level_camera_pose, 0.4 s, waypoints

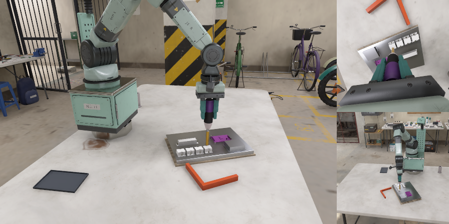R 141 339 802, -1 100 0, -100 -1 -2, 33. Camera 1271, -1 37 93, 100 2 0
R535585451499600500400499498033

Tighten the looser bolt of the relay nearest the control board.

R535585454499600500401499514000
